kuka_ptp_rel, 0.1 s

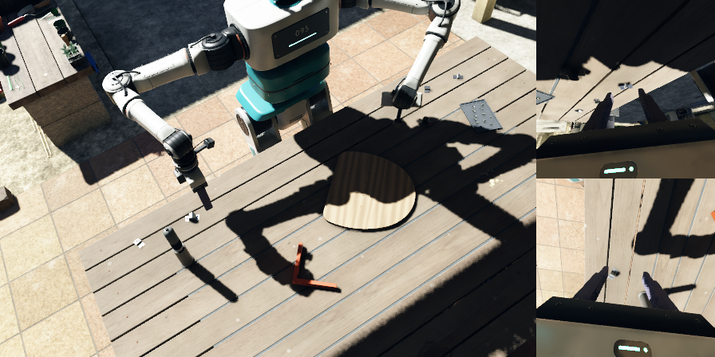R joints 99 105 -103 119 -94 87 -75, 287 -491 143, 0 1 -100, 100 -2 0, 79. L joints 87 40 -118 104 -83 99 24, 289 304 67, -50 43 -75, -65 -76 0, 59. Torso joints 367. Base. Camera 1113 -584 1287, -54 21 -81, 51 85 -12

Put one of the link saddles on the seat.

R: PTP_REL {A1 -0.73, A2 1.56, A3 -1.43, A4 -1.85, A5 -1.11, A6 -1.77, A7 2.20}
R: GRIP(73.1)
L: PTP_REL {A1 -0.70, A2 0.39, A3 -0.39, A4 -0.25, A5 -0.48, A6 -0.51, A7 0.14}
SET_torso({t1 -1.7})
